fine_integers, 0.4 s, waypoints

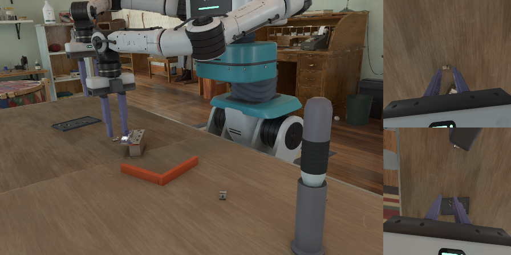R 469 -240 122, 0 0 -100, 100 0 0, 35. L 481 -39 33, 0 0 -100, -100 0 0, 35. Base. Camera 829 835 323, -55 -78 -30, -81 59 -5
46912,-23988,12159,22239,22187,52,3477,48146,-3911,3258,-22184,22238,49,3492,0,0,0

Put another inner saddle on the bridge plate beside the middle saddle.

46904,-23983,12150,22243,22188,55,3477,48248,-3926,1126,-22198,22251,5,3492,-8,-1,1
